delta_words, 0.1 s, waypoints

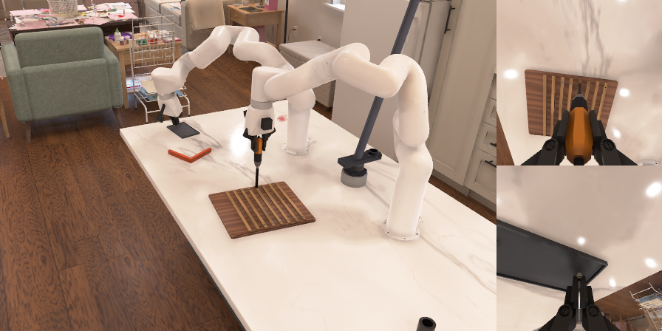R -324 940 2101, 17 94 28, -89 2 46, 2. L 56 780 1548, -3 100 1, 89 2 46, 27. Camera 1740, 1 49 87, 100 -2 0

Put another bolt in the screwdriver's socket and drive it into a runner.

R up 28 tipaway 0 close 2 L right 3 down 8 near 1 tipright 1 close 25
